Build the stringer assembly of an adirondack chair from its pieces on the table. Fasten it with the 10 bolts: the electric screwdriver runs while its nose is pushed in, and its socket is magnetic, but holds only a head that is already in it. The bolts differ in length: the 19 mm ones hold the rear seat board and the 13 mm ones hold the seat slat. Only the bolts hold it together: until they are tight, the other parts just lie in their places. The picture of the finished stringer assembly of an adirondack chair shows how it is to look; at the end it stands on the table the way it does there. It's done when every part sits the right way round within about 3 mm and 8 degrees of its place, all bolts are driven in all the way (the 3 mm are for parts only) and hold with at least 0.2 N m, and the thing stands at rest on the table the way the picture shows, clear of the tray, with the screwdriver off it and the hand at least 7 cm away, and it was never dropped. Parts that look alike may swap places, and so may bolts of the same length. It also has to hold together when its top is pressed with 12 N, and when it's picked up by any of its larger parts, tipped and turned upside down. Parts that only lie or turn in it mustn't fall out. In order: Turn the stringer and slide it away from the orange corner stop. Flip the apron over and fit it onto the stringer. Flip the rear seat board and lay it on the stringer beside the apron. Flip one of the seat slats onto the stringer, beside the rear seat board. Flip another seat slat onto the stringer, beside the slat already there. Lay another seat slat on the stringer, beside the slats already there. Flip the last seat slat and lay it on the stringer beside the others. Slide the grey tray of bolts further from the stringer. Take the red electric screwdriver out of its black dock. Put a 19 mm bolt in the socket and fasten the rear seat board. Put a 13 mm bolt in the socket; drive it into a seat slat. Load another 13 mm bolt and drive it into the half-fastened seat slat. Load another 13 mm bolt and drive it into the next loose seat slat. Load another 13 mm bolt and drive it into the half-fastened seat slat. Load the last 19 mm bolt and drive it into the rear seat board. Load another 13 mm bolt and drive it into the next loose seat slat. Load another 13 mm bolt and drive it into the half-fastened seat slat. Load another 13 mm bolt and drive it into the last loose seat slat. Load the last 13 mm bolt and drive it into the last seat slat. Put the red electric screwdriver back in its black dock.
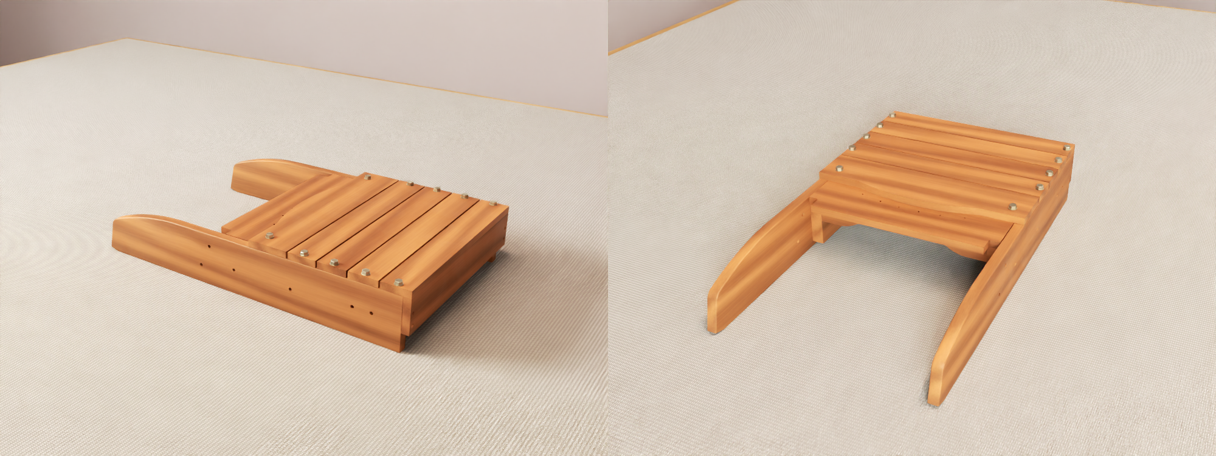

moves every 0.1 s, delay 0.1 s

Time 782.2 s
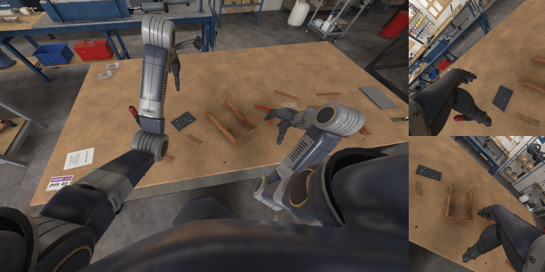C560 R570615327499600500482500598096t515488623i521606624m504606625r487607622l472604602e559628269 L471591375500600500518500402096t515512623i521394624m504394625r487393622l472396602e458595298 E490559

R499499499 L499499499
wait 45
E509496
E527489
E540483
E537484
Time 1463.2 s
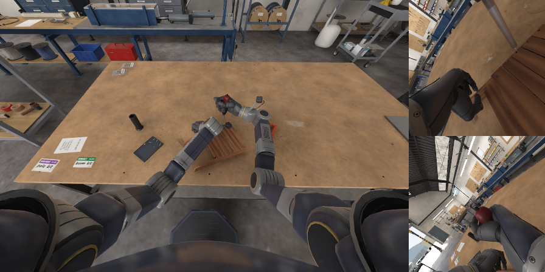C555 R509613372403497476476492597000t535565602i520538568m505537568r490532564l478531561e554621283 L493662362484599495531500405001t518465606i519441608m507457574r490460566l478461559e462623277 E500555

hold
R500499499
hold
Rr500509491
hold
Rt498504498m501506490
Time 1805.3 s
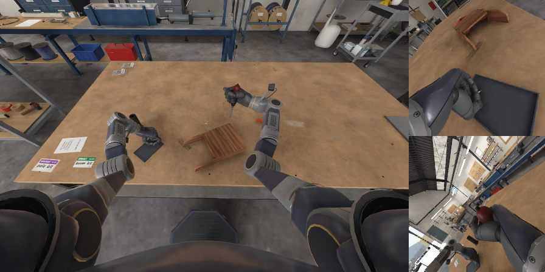C555 R520604379403498476476494597000t535565602i520539567m505538567r491533563l478532560e549613294 L424676355502599489404499473000t518460604i519446605m507457566r490459559l479460553e426612288 E500555

Ri500507489 Li500503500m500499498r499499498
L500501498l500499499
Rr499508492l500510488 L500499498m500499499r499499499l500499499
L500497498r500498499
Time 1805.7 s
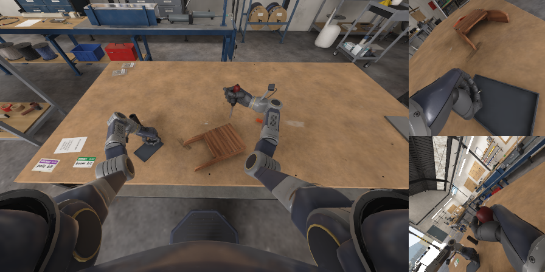C555 R520604379403498476476494597000t535565602i520539567m505538567r491533563l478532560e549613294 L424676355502599489404500473000t518460605i519446606m507456563r490458557l478459551e426612288 E500555

L500493498t500496499
Rm500506491 L500490499i501503499
L501492499
L501495498i501504498
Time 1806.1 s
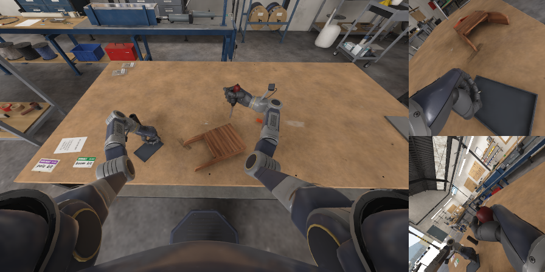C555 R520604379403498476476494597000t535565602i520539567m505538567r491533563l478532560e550613293 L424673355502599489404499473000t518459605i519446607m507455563r490457556l478458551e426613287 E500555

hold
Ri501507490 L500498499
hold
Lt501496498
hold
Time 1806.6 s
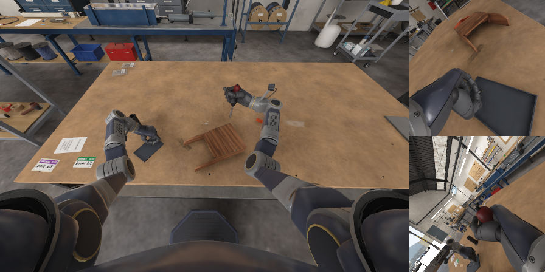C555 R520604379403498476476494597000t535565602i520539567m505538567r491533563l478532560e550613294 L424673355502599489404499473000t518459605i519447607m507455563r490457556l478458551e426613287 E500555

hold
L500498499500499500500
L500496499500498500500
Rm501507491 L500493498500496500500
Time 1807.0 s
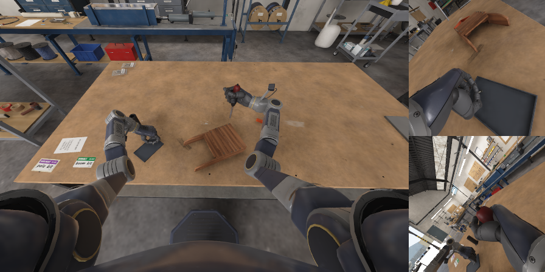C555 R520604379403498476476494597000t535565602i520539567m505538567r491533563l478532560e550613294 L424672355502599489404499473000t518459605i519447607m507455563r490457556l478458551e426613287 E500555

L500490498500494500500
L500487498500491500500
Ri501507490 L500484498500489500500
L500481498500487500500
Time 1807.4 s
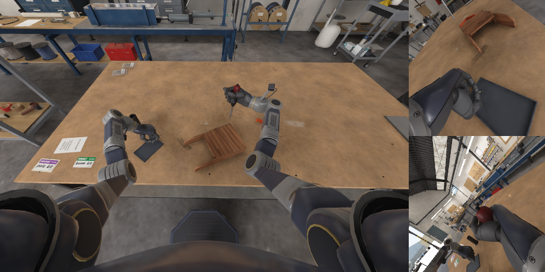C555 R520604379403498476476494597000t535565602i520539567m506538567r491533563l478532560e550613294 L424668355503599489407499464000t518459605i519447607m507455563r490457556l478458551e428615285 E500555

Rm500507491 L501479498499486499500
L502478499498485498500
Rm499507491 L502479499497485497500
L502481499495485496500
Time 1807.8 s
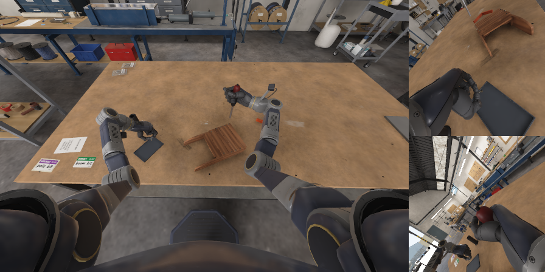C555 R520604379403498476476494597000t535565602i520539567m506538567r491533563l478532560e550613294 L424660355507599489416500445000t518459605i519447607m507455563r490457556l478458551e430619281 E500555

L503482499494486495500
L503483499493487493500
Rt499502498 L503485499493488492500
L504487499492488491500
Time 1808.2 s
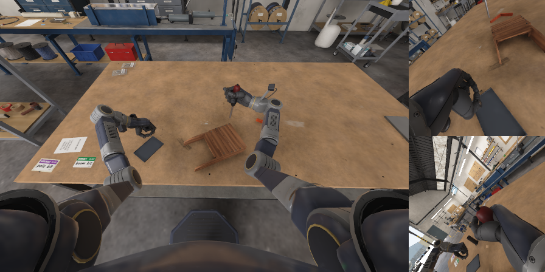C555 R520604379403498476476494597000t535565602i520539567m505538567r491533563l478532560e550613294 L426652354518597483430500428000t518459605i519447607m507455563r490457556l478458551e431620281 E500555

L504489499491489489500
R499498498 L504490499492489488500
R496497497 L504489498492489488500
R491495494t499502499 L506490498492489488500
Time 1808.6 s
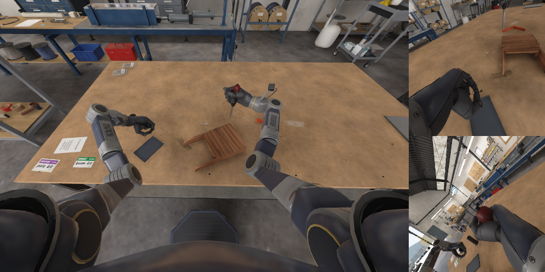C555 R520604379403498476476494597000t534565601i520539567m505538567r491533563l478532560e549613293 L428647354536590476444501417000t518459605i519447607m507455563r490457556l478458551e431618282 E500555

R486493492l499510488 L507491498493489488500
R480491490 L507492497494490488500
R475489487 L507491498495490487500
R470486485 L508492498495489487500t500496498
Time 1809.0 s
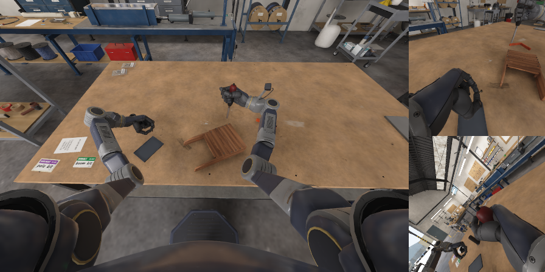C555 R514602376403499476476495597000t534565601i520539567m505538567r491533563l478532560e546615290 L431643354556579475459500409000t518459605i519447607m507455563r490457556l478458551e433619282 E500555

R465484483t499502499 L508493497495489487500
R462483481 L509494497496489487500
R459483480r500509493 L510494497497489486500
R458482480 L510494497497489486500
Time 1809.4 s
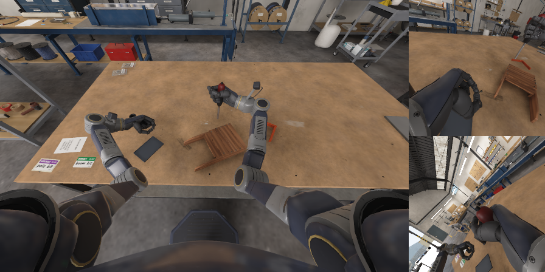C555 R499596369403499476476495597000t534565602i520539567m505538567r491533563l478531560e539620283 L435639354574564481475501403000t518459605i519447607m507455563r490457556l478458551e436622279 E500555

R459482480 L511495497497490486500
R459482480 L513496496498491485500
R458482480 L514496497499491485500
R459483480 L514496497498493485500
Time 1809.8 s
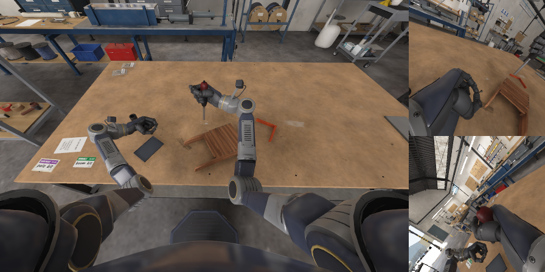C555 R480588361403499476476495597000t534565602i520539567m505538567r491533563l478531560e534622276 L441637353589546491490501400000t518459605i519447607m507455563r490457556l478458551e442625274 E500555

R460483480 L515497497499495484500
R463485482r499508492l500510487 L517498497499496483500
R466488484t500502499 L518498497499497483500
R470491487m500507491 L518498497500498483500
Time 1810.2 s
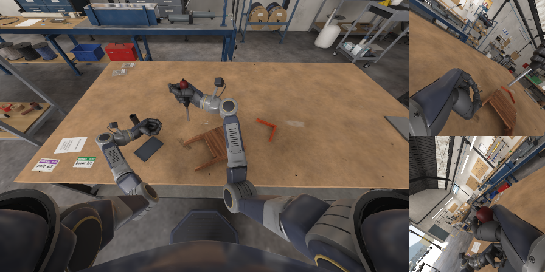C555 R463582353403499475476495597000t534565602i520539567m505538567r491533563l478531560e530623272 L448635353597523499499500400000t517459605i519447607m507455563r490457556l478458551e447628268 E500555

R474494489r498509492 L519499497500499483500
R478497492 L519500497500500484500
R482500494 L517500498500500486500
R487502496 L514500498500500488500
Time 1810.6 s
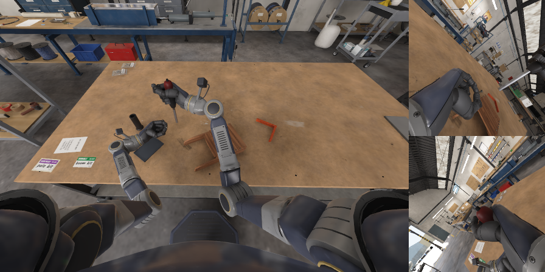C555 R450579348403498475476495597000t535565602i520539567m505538567r491533562l478531560e527622271 L456634352600498501501500400000t517459605i519447607m507455563r490457556l478458551e450630263 E500555

R491504497 L512500498500500491500
R493504498 L509499498500500493500
R495503499l499510488 L506499498500500495500
R497502499r499509493 L504499499500500497500
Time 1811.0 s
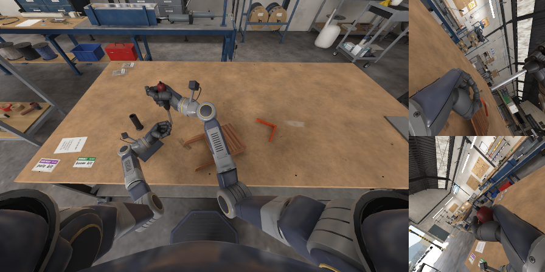C555 R445581347403498476476495597000t535565602i520539567m505538567r490533562l478531560e525622270 L460633352599483501501500400000t517459605i519447607m507455563r490457556l478458551e452631261 E500555

R498501499
L501499499
hold
R501499498t499502499
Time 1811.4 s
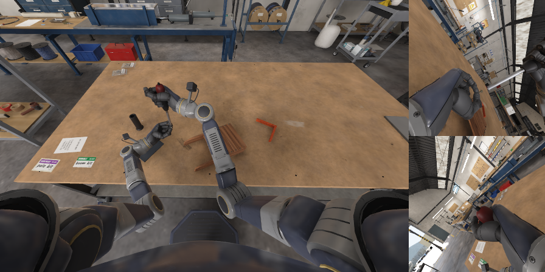C555 R444582347403498476476495597000t535565602i520539567m505538567r491533563l478531560e525622270 L461633352598480501501500400000t517459605i519447607m507455563r490457556l478458551e452631261 E500555

Rl500511488
hold
Lt501493496i501507496m500500501r500501501l500500501
Lt502488493i502511493
Lt503485490i503514490
hold
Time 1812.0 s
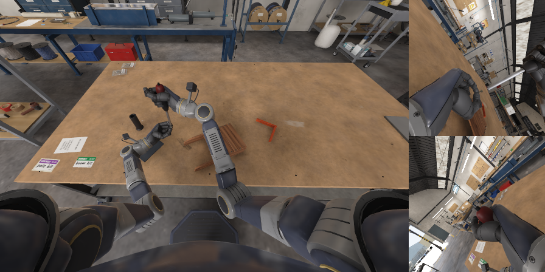C555 R444582347403498476476495597000t535565602i520539567m505538567r491533563l478531560e525622270 L461633352598480501501500400000t517459605i519447607m507455563r490457557l478458551e452631261 E500555

Rm501506491 Lt502484490m500500499r500499499
Rt499503498
hold
Re511502506 Li503515490l500500499e497501498
